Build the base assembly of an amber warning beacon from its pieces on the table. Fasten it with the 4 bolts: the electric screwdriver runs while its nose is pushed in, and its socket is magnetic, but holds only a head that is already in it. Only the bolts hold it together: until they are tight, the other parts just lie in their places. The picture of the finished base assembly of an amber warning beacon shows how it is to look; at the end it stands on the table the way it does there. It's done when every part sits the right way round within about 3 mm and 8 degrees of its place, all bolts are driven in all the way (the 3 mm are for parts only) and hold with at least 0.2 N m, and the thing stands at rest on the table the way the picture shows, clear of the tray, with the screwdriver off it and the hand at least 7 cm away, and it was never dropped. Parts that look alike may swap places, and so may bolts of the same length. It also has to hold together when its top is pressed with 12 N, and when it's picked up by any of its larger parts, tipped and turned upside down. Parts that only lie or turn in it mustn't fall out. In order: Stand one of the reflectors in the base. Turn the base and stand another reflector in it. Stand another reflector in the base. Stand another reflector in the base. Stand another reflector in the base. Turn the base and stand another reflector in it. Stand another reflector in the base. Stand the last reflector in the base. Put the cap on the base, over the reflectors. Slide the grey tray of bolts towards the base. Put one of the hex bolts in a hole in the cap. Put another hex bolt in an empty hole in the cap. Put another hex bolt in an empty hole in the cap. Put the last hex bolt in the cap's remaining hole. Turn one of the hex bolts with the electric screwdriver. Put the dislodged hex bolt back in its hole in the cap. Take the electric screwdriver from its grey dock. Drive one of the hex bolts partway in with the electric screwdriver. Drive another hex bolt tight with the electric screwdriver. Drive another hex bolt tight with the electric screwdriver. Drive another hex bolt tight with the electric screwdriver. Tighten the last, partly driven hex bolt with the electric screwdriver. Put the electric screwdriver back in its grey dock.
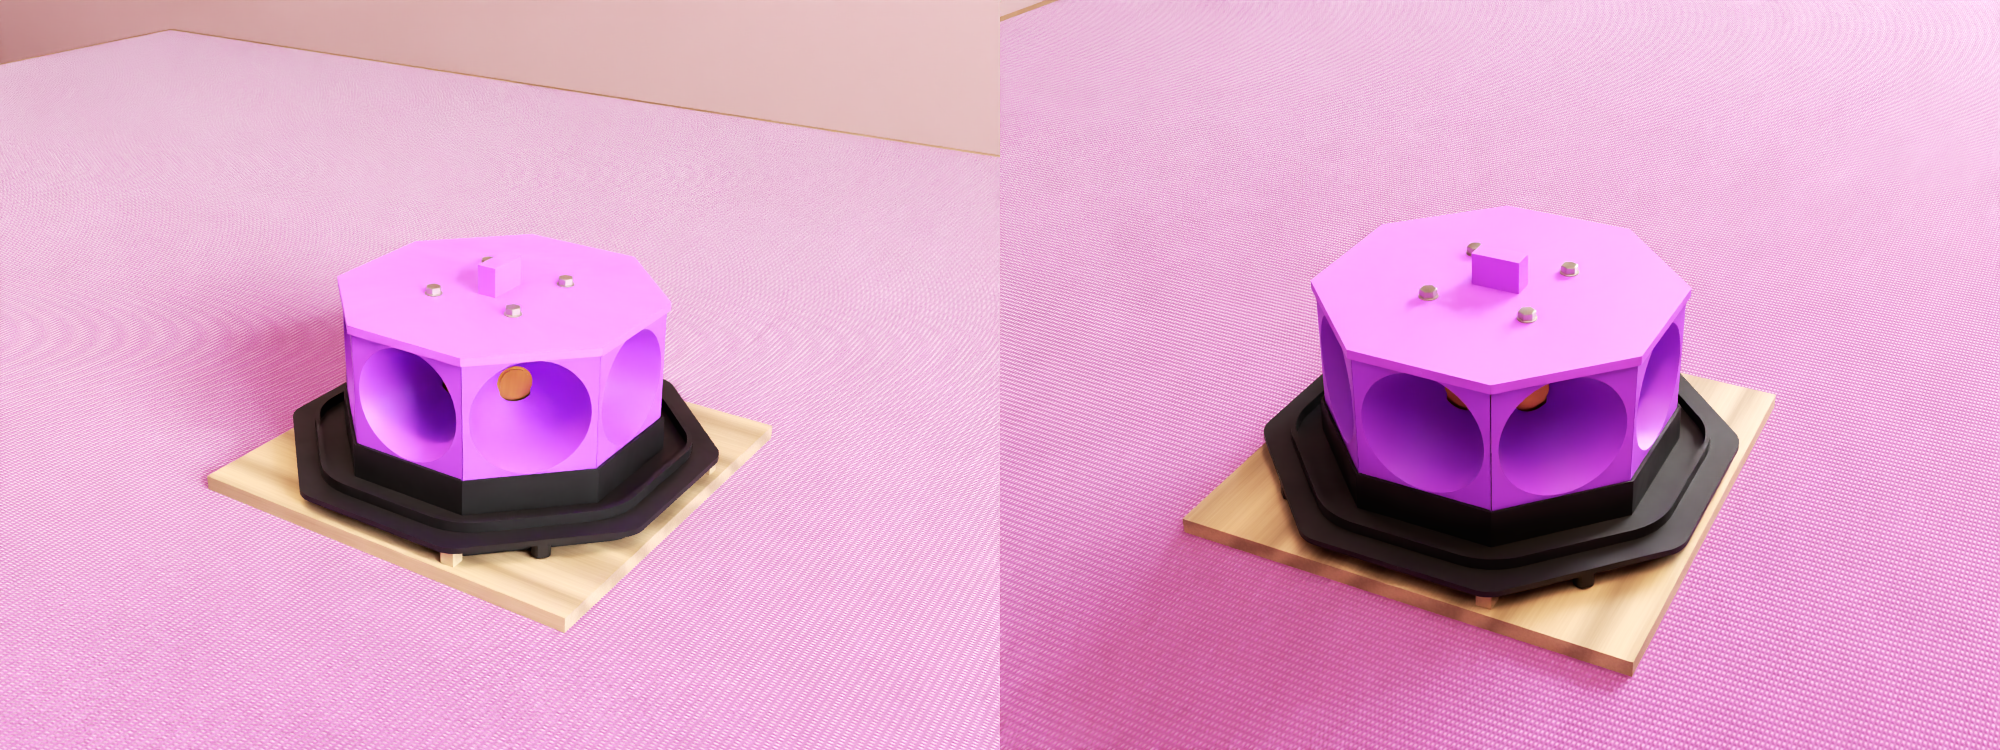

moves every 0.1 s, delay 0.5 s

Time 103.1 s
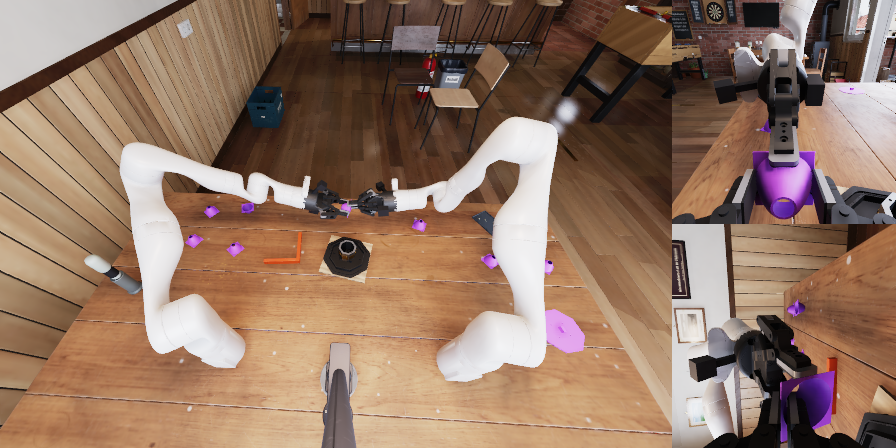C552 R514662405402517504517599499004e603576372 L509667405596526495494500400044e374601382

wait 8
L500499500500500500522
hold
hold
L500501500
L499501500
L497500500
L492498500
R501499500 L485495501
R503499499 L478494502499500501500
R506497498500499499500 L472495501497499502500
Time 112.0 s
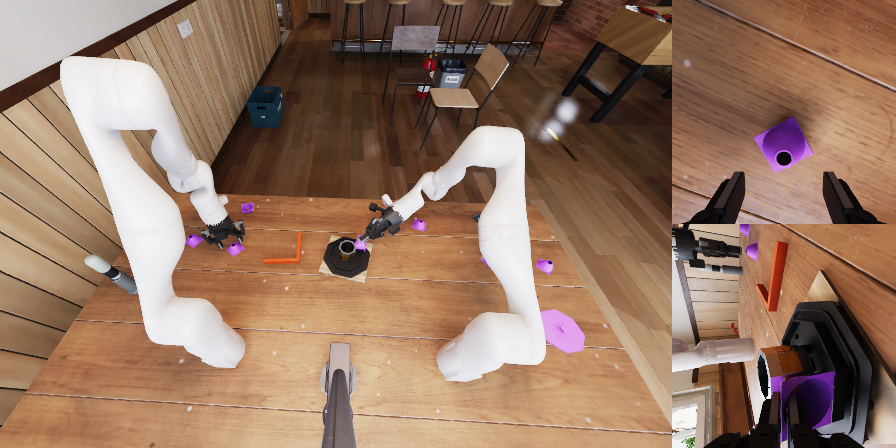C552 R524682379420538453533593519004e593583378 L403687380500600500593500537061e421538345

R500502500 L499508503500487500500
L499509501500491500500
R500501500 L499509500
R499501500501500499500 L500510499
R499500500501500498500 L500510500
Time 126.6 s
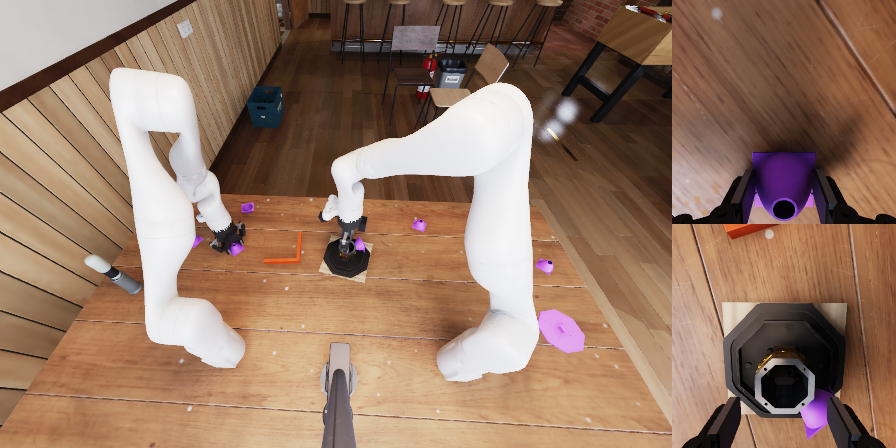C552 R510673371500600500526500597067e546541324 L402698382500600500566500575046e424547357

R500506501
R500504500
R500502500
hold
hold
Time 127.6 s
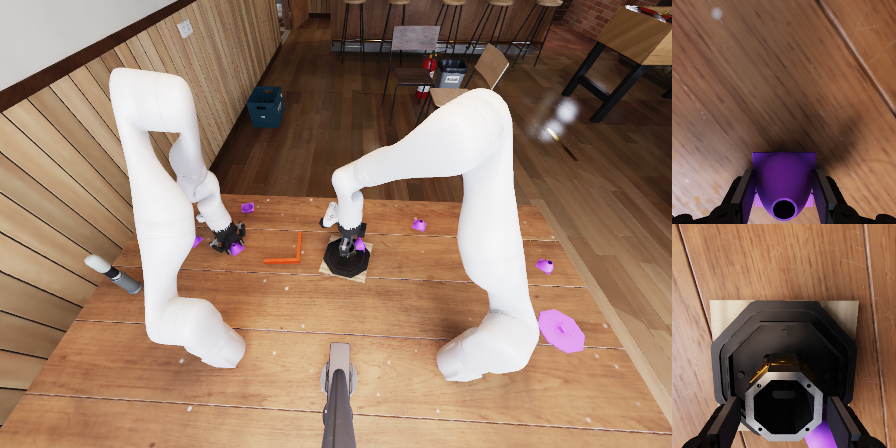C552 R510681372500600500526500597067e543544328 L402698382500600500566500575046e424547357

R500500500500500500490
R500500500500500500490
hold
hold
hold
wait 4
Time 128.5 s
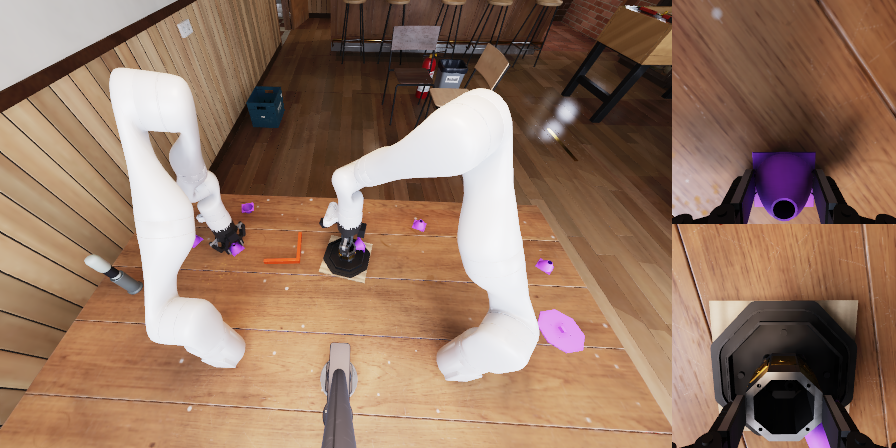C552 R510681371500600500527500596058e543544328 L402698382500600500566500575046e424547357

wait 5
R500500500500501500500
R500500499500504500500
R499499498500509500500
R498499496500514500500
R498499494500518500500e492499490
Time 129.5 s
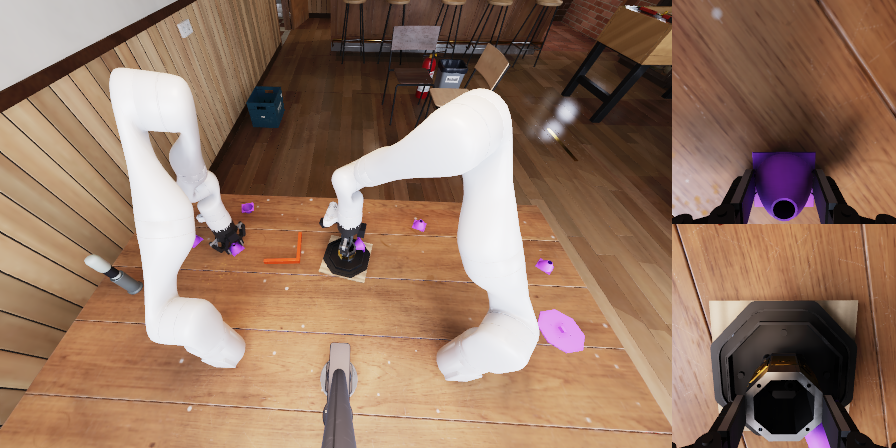C552 R510681372500600500527500596058e543544328 L402698382500600500566500575046e424547357

R497499493500522501500
R497499493500525501500
R496499492500526500500
R497499491500526500500
R497499492500527500500
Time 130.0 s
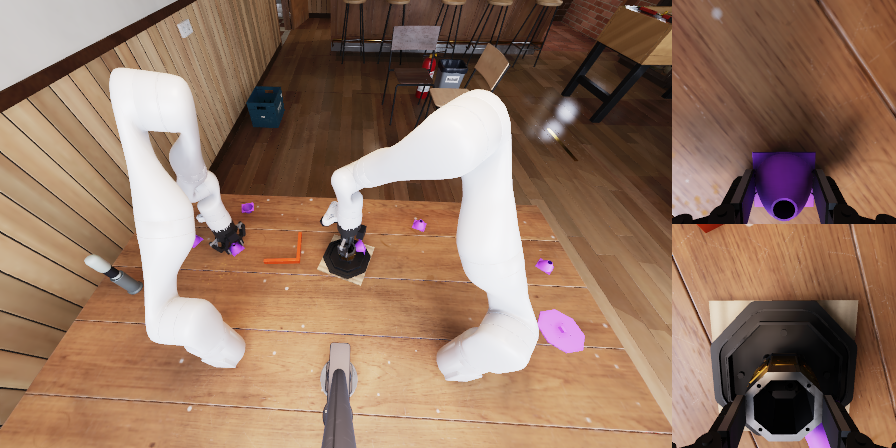C552 R510681370500600500541500591058e542544327 L402698382500600500566500575046e424547357

R497499493500528500500
R496499492500527500500
R497499492500527500500
R498499493500526500500e490501487
R497499493500524500500
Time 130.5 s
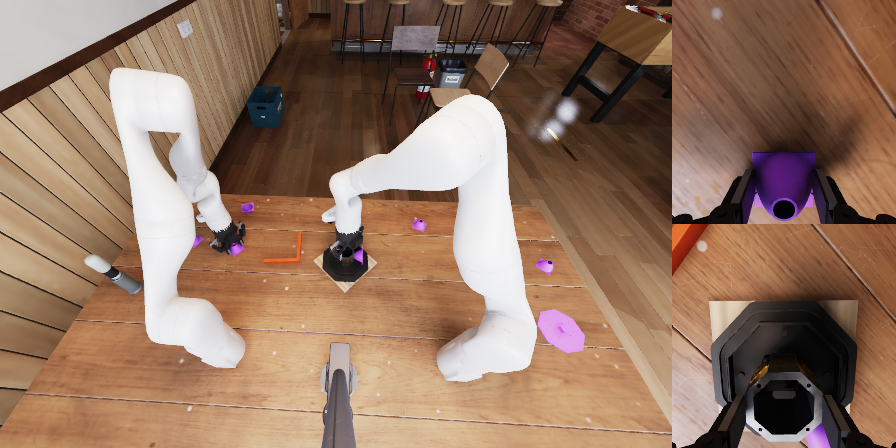C552 R509681366500600500577500564058e538543321 L402698382500600500566500575046e424547357

R497499494500521500500
R497499495500517500500
R499498497500512500500
R499499498500507500500
R499499500500504500500
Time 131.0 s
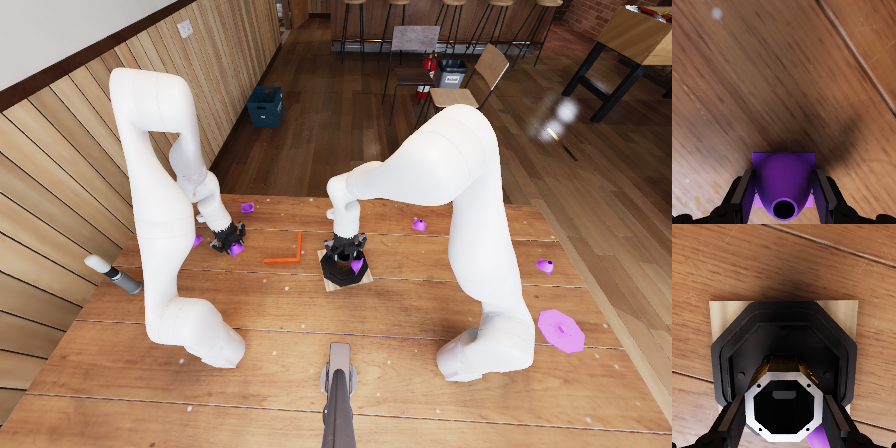C552 R507681363499600500598501519058e533544315 L402698382500600500566500575046e424547357

R499499499
hold
hold
hold
hold
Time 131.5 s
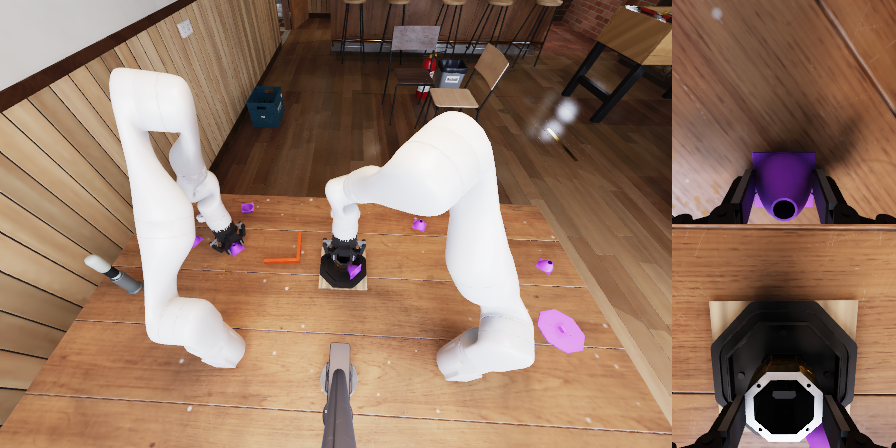C552 R507681361500600500600500495058e530544311 L402698382500600500566500575046e424547357

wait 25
R500498500500500500514
R500498500500500500510
hold
hold
hold
L500499499
R500498500 L500495499
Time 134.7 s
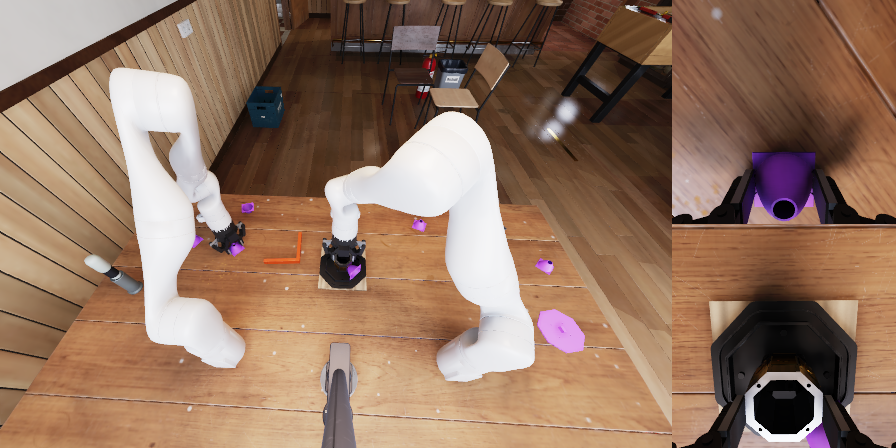C552 R506681361500600500600500494058e530544311 L402698382500600500566500575046e424547357

R500493500 L501486500
R500486500500500500503 L502477501500501500500
R500480501500500501503 L506475502500505497500
R501475503500500503486 L513478503500510494500
R504477507500500508500 L520484503500516492500
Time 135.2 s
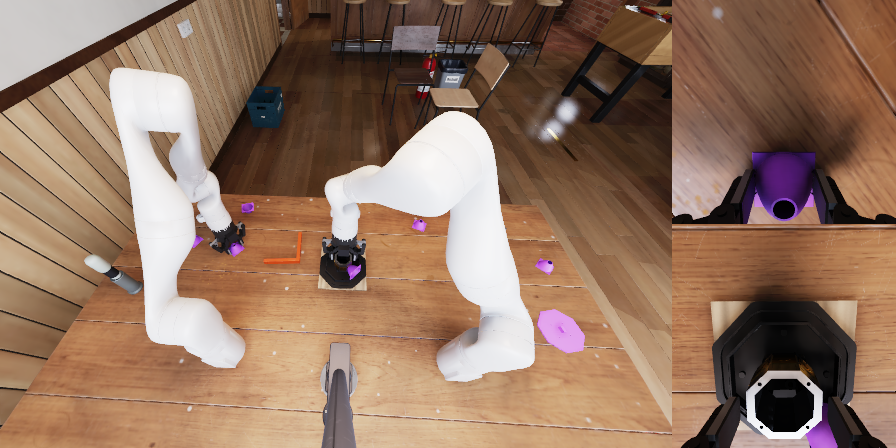C552 R506680361500600500600501494068e530544311 L402698382500600500566500575046e424547357

R508483512500500514500 L526489504501520490500
R509489514500500517478e547485518 L526493504502520489500
R508493513501500517500e547488521 L522493504502516490500
R508495512501500516500e543492521 L518495503502513491500
R508497512500500515500e540496521 L516496503503512492500
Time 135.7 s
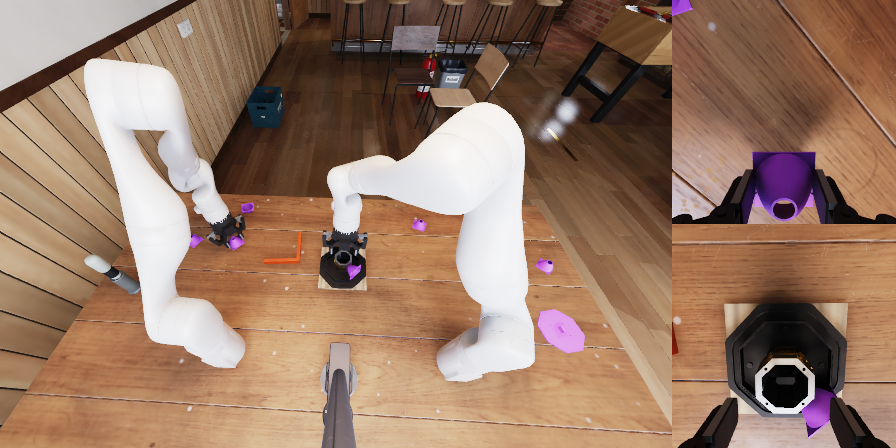C552 R506671361496600501600504495069e535540308 L406687383505600500574496568046e424541349

R508497512500500515485 L516496502503512492500
R507497511501500515500e539501522 L516496502503512493500
R507497511501501515500e541503524 L516496502503511493500
R507497511500501515500e541506525 L516496502503511493500
R507498512500500515495e542509527 L516496502504511493500
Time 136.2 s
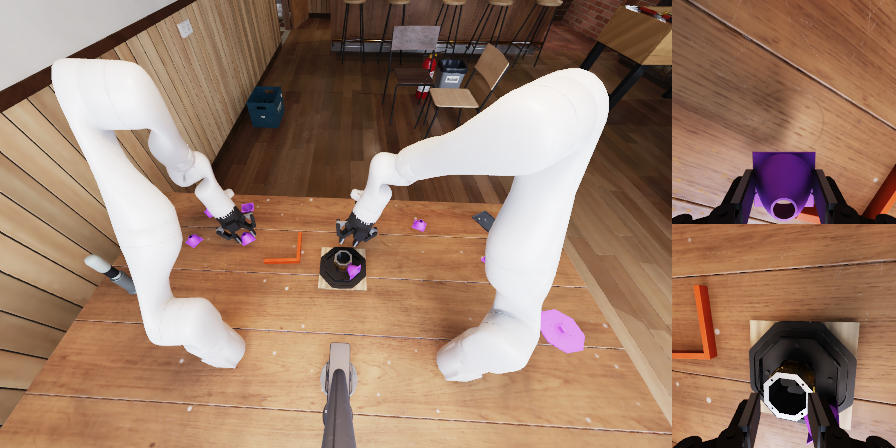C552 R510667367471596502596529495038e556534316 L417684384520598499588482544046e417539346

R508497513501500516500e547513529 L516496503504512492500
R509497513500500517500e552517530 L518496503505513492500
R509496514500500517500e557522531 L518495503506513492500
R509496515500500519500e563529532 L519495502506513491500
R509495517501500521500e573540533 L522494503507515490500
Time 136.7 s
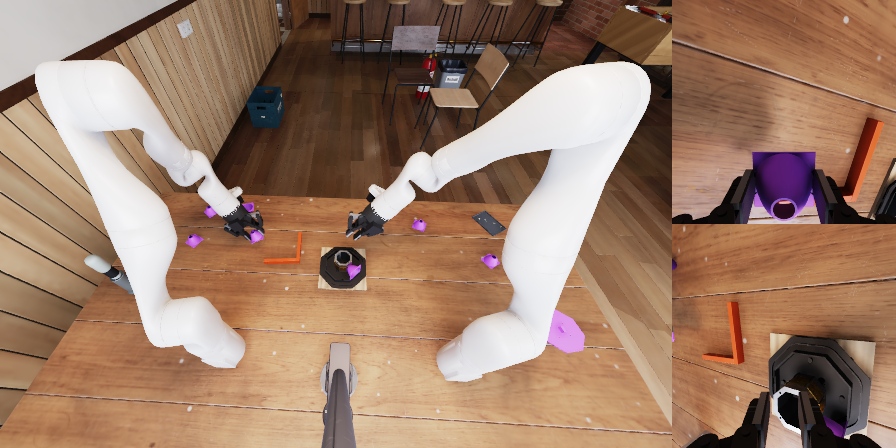C552 R514665374446584503584554495018e576534327 L427681385533594499593468520046e411539346

R511495519501500523500 L526494504509517489500
R512493520501500526500 L528493504511518488500
R513493521501500527500 L529493504512518486500e468512507
R511494520501501525500 L531492504513518486500
R503497516501501521500 L531492504514518486500
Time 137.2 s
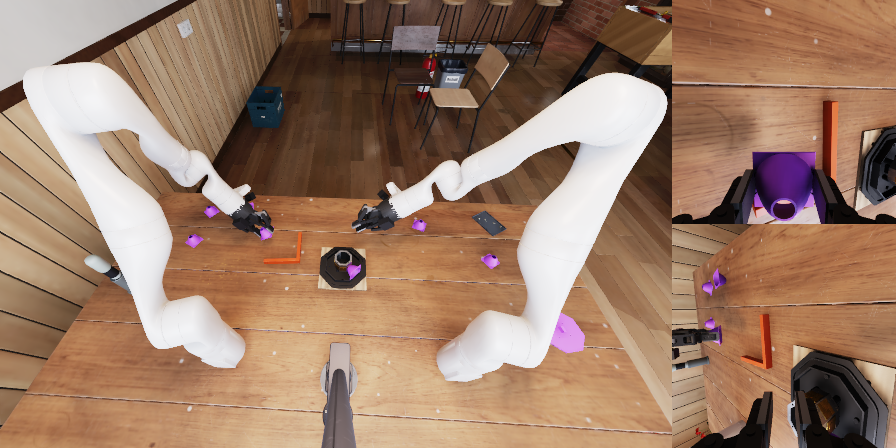C552 R519663381424565504565576496018e602543341 L436679387546589498589454494046e405541347

R495499512500500516500 L531492504515518486500e468520511
R486502507500500509500 L531492505516517485500e458527511
R482503503 L532491505518517485500
R484502500 L532491505519516485500e454538512
R492502501 L533491504520515484500
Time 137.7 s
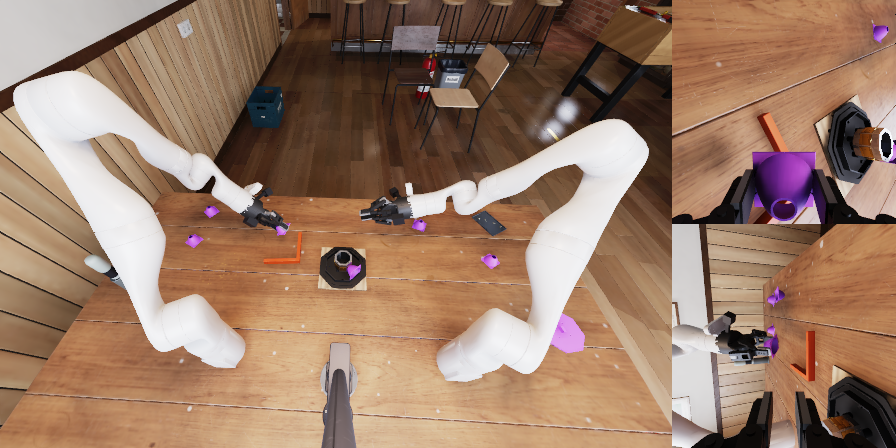C552 R525660391404528505528596499018e634570355 L452675389564577497568442456046e394546350

L534491505521514484500
L535490504522513484500
R500500500 L534491505522512484500
L533491505523511484500
L532492505522509485500
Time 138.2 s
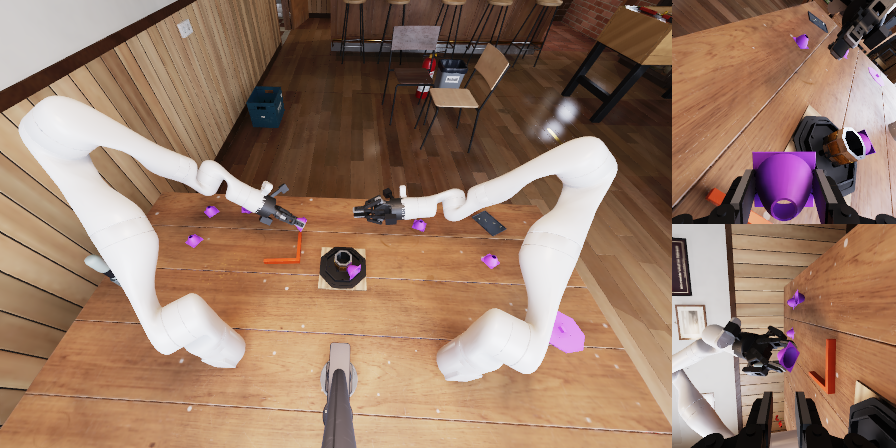C552 R518661394402517506517598499018e638584363 L469671391580560496534449421046e375559356

L532494504520507487500
L531498502514505491500
L530502500509503494500
L526505499
L522506498
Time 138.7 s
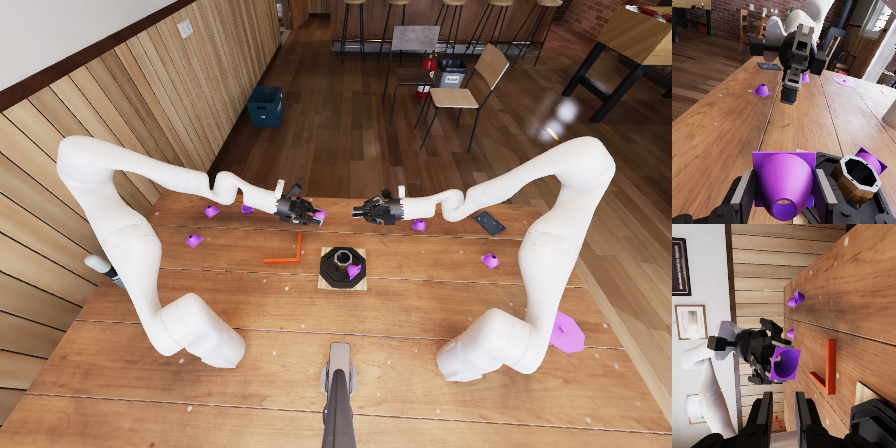C552 R518661394402518506517598499018e637585363 L487665394593536495502481402046e359585366

L515504499
L510503499
L504501500
hold
hold
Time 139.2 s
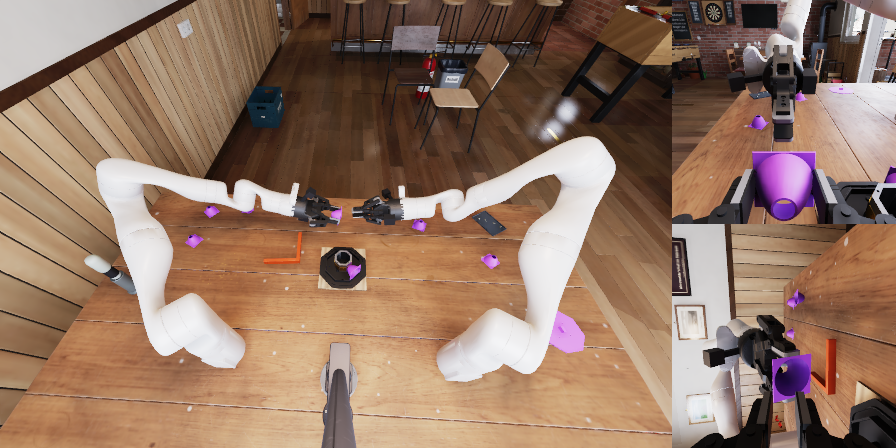C552 R518661394402518506518598499018e637585363 L502665395597525495494500400046e359607375

hold
hold
hold
hold
hold
hold
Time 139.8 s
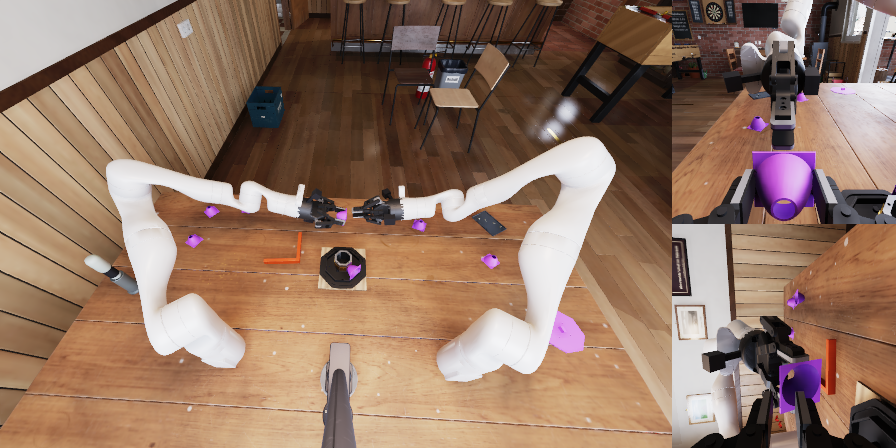C552 R518661394402518506517598499018e637585363 L505666394596526495495500400046e361610377

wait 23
R499500500
R497500500
R493501500
R490501500499499501500
R489501500
R489501501
R489502500
R491502500
R494502500
R495500500
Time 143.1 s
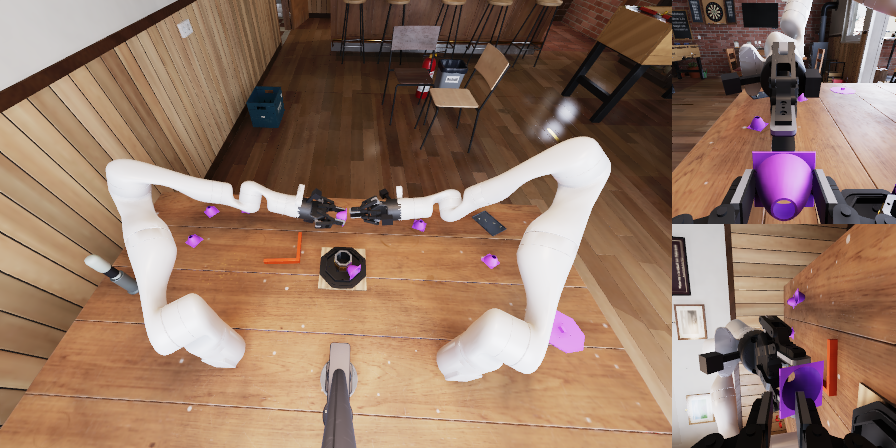C552 R515661394402517505517599498018e636586364 L505666394596526495495500400046e361610377

hold
hold
R500500500500500500482
hold
hold
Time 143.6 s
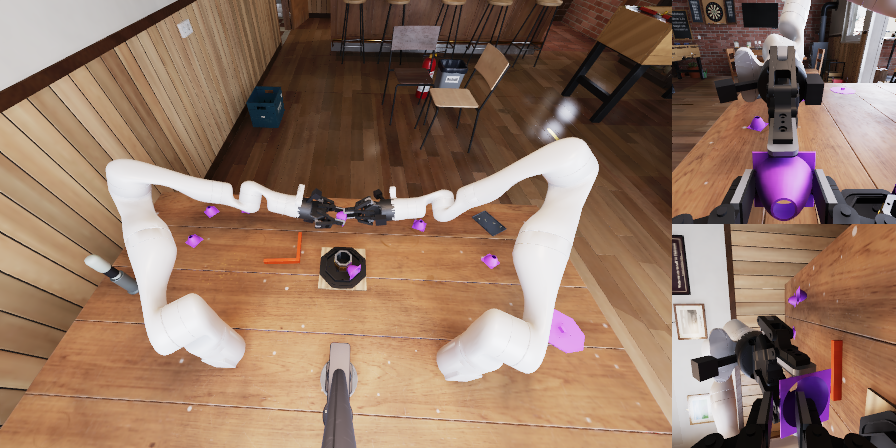C552 R510662394402517505517599498018e633588367 L505666394596526495495500400046e361610377

hold
hold
R500500500
hold
hold
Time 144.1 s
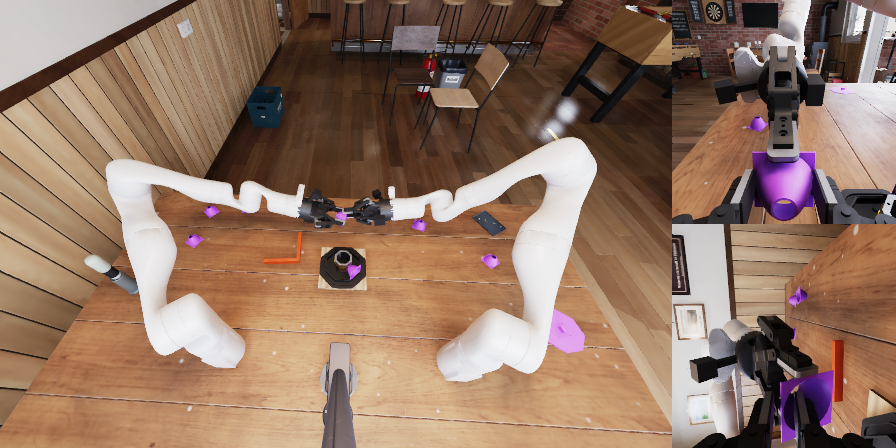C552 R509662394402517505517599498007e633588367 L505666394596526495495500400046e361610377

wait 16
L501500499500500500521
hold
hold
hold
L498500502
L496500501
L492498501
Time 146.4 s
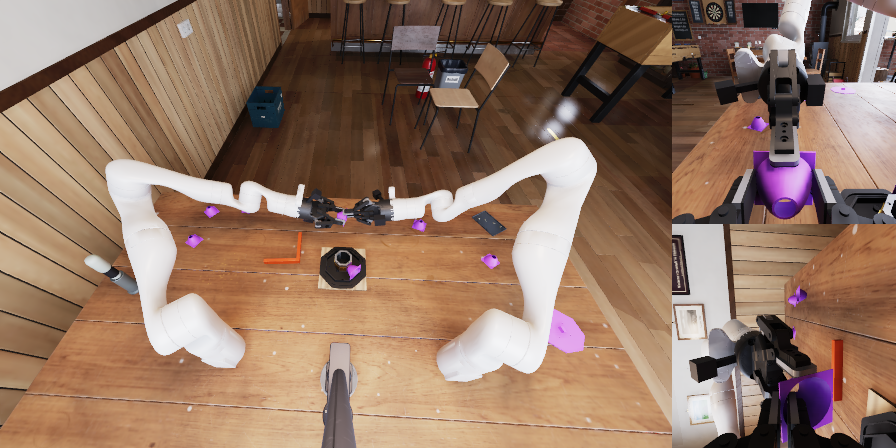C552 R510662394402517504517599498004e633588367 L505666394596526495495500400044e361610377

L485496501
R502499499 L478494502
R506498498500500499500 L472495502498499502500e489477485
R510495495500500498500 L469496500493498504500
R515491487500500497500 L463500499487496507500
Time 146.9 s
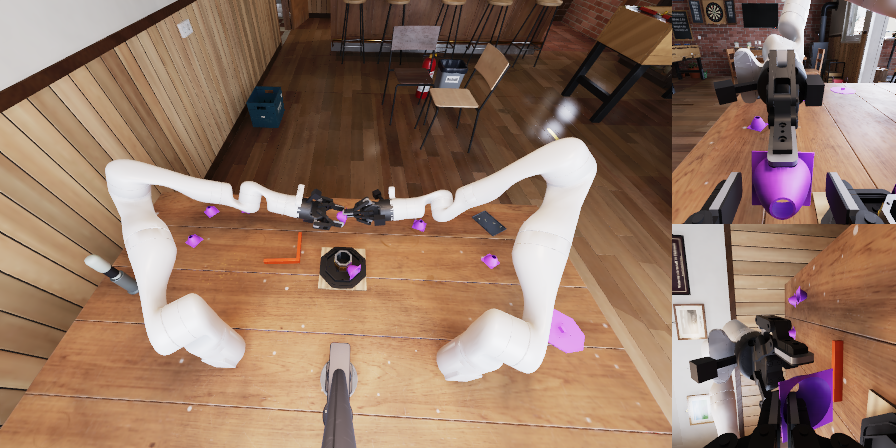C552 R510662394402517505517599498004e633588367 L505666394596526495495500400066e361610377

R518487478500500496500 L459504498482494511500
R520485470500500494500 L456506498478492513500
R520487465500499493500 L455506498476490514500
R521497464500499492500 L454507498476488515500
R520510465499500493500 L454507498477487515500
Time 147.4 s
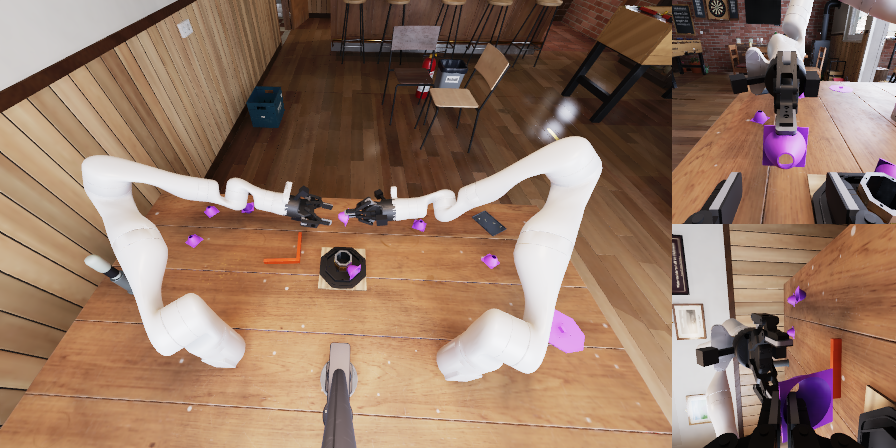C552 R512661393402518504518598498004e634586365 L493664395596528496497496400066e355600370

R519524467499500494500 L453508497477486515500
R517532469500499494500 L453508497478485515500
R515535472500499494500 L454508498479484515500
R509533476499499495500 L455508498480483515500
R501528484499500496500 L455508497481482515500
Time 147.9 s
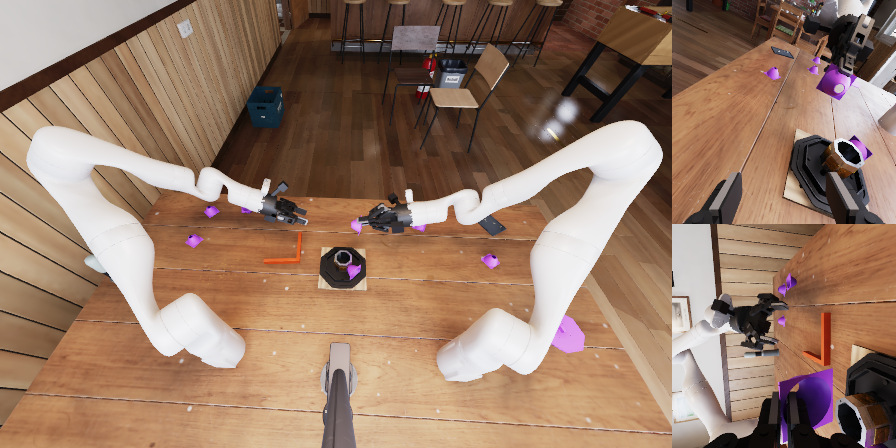C552 R522656377404529505529596498004e638568351 L470667394588548496518460410066e360573358

R493523491 L454508497482481515500
R488518496 L453508498482480515500
R488515499 L453508498483479515500
R491509501 L453507498485479515500
R495505501 L453507498486478515500
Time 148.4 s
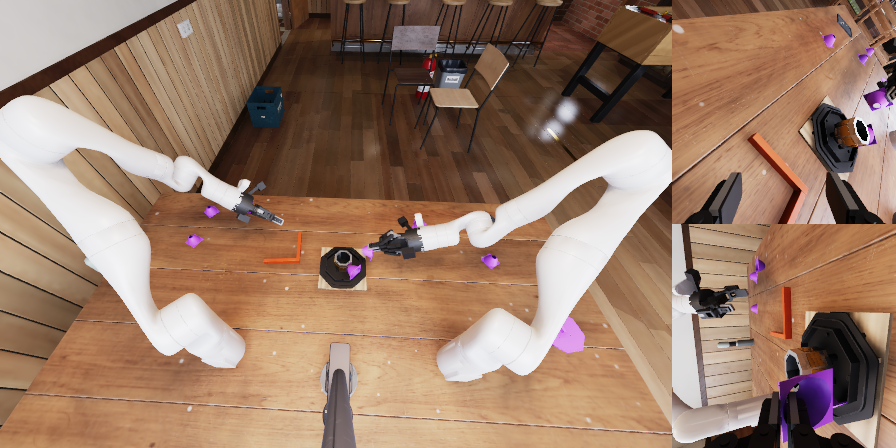C552 R530671362408538504538593498004e645574349 L445671392574568497554439442066e372554348

L452507498487477516500
L453508498488476515500
L452506499490476515500
L452507498491475515500
L453506498492474515500
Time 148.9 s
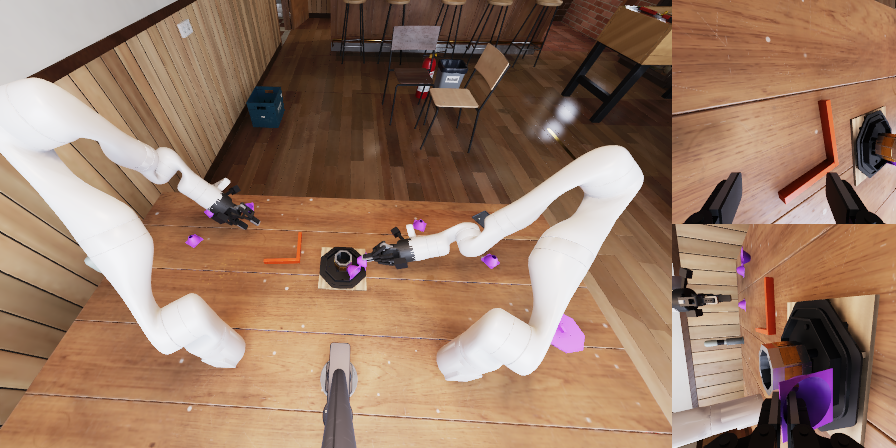C552 R525680359408540504539592497004e647586356 L420675391555584498583445487066e383546344

L453507497493474515500
L453507498495474515500
L454507497496475515500
L456507497497476514500
L463506498498479512500
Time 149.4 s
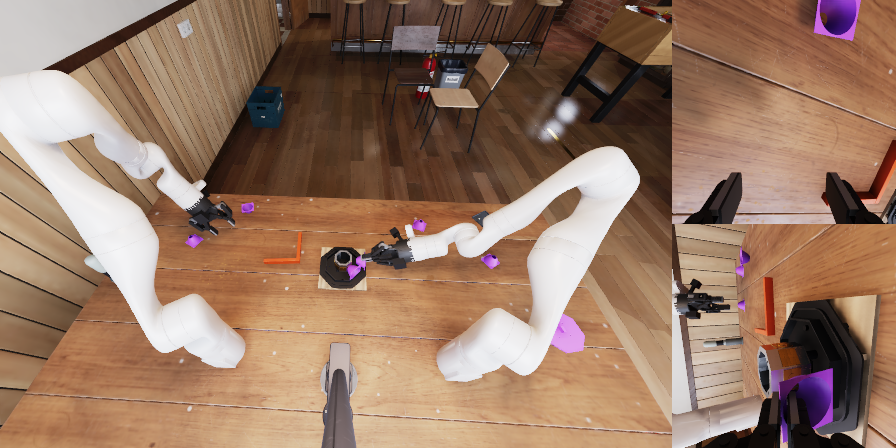C552 R525681360408540504540592497004e647587357 L395678390532595500589470535066e391542344

L474504499499485508500
L487503501500492505500
L495502501
hold
hold
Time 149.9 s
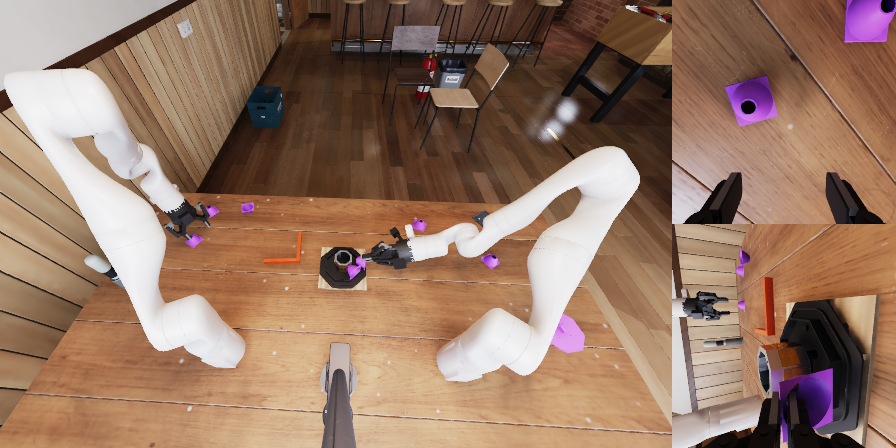C552 R525681360408540504540592497004e647587357 L371681388508600500566494575066e398543348

L500500500
hold
hold
hold
hold
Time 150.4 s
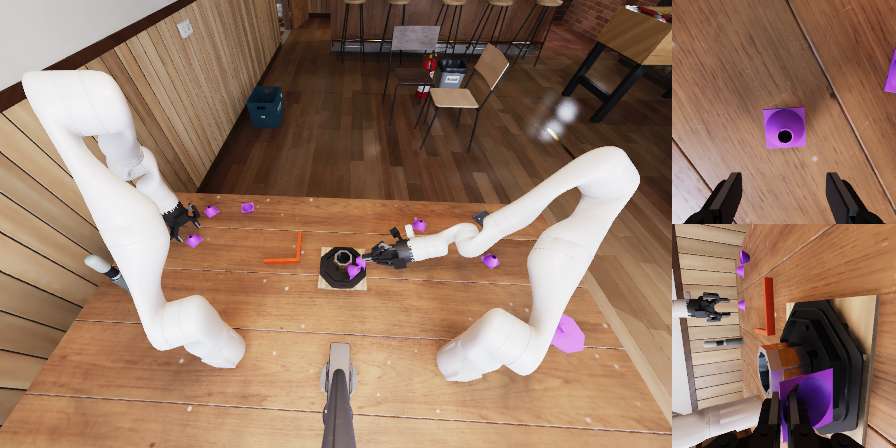C552 R525681360408540504540592497004e647587357 L363682388500600500555500584066e400544350

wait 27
R499500500499501500500 L500500500500499500500
R497501501497502502500 L500501500500497500500
R495501501496502502500e504512503 L499502501500492500503
R495502501 L499503501500487500503
R496502501 L498503502500484500495
R497502500 L498503502500482500500
R498502500 L498504502500481500491
R498501500 L498504501500481500500
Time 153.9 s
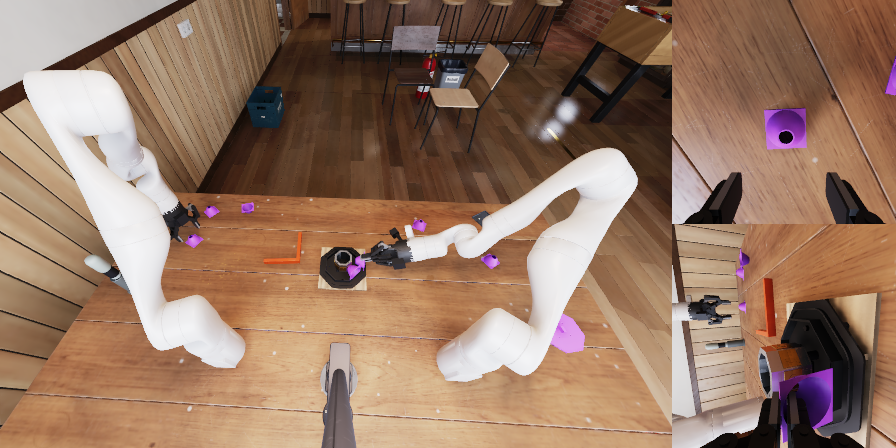C552 R524681360408539504538592494004e648588357 L363682388500600500552500585066e400544350

R498500500 L498504501500481500500
R498500500 L498504501500480500500
L498504502500480500500
R499501500 L498504502500481500500
L498504501500481500500
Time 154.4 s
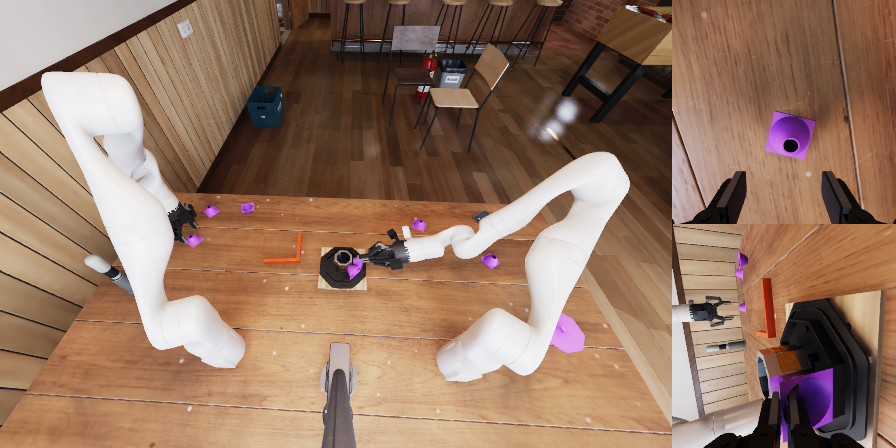C552 R522682360408538504538592493004e648592359 L362684389500600500523500597060e402546354

R500501500 L498505501499481500500
R500501500 L498504502500481500500
R500502500 L498504502500481500500
L497504501500480500500
R500501500500500499500 L499504502500481500500
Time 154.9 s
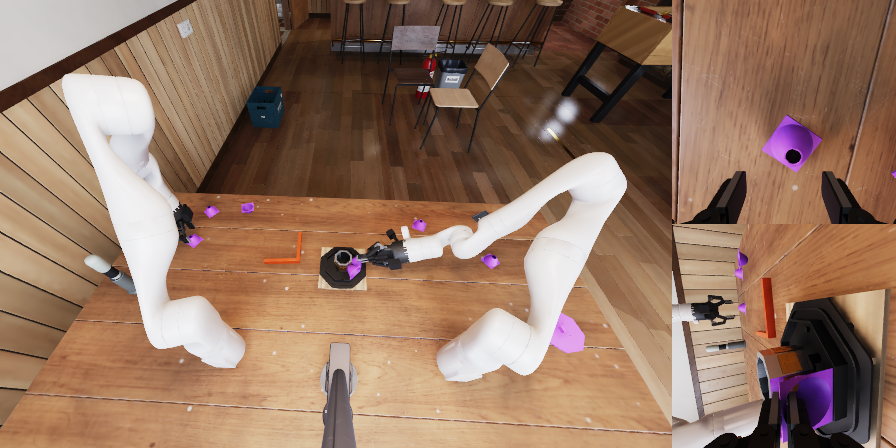C552 R522682360408538504538592493004e648593359 L361686389500600500487500599060e404548358

R499500500500500498500 L498504502500481500500
R499500500500500498500 L499505502500481500500
L498504501500480500500
R500500500500500499500 L498503502500480500500
L497504501500481500500
